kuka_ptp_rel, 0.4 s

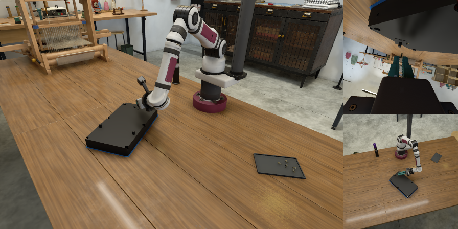R joints -14 55 100 -81 92 -60, 344 -113 91, -23 -86 -45, 97 -18 -14, 6. Camera 803 615 538, -57 -64 -52, -75 66 1

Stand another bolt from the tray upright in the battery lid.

PTP_REL {A1 1.36, A2 4.54, A3 -1.58, A4 -1.63, A5 0.22, A6 1.68}
GRIP(0.0)
